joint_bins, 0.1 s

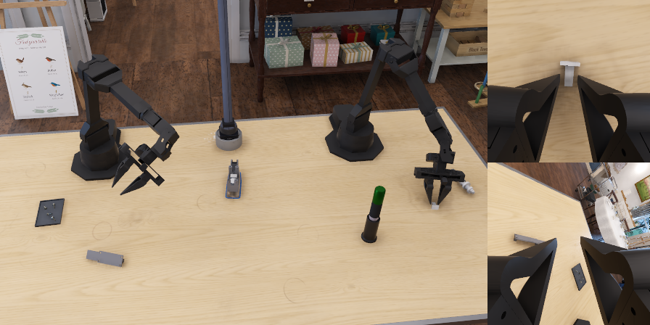R joints 44 13 95 -62 90 -127, 456 -337 224, 50 -74 -45, -24 -62 75, 29. L joints -36 10 124 29 35 108, 398 644 14, 36 -9 -93, -24 -97 0, 22. Camera 1480 -94 1152, -76 8 -64, 10 99 0

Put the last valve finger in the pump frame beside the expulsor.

128 128 128 128 128 128 113 128 128 128 129 128 127 36
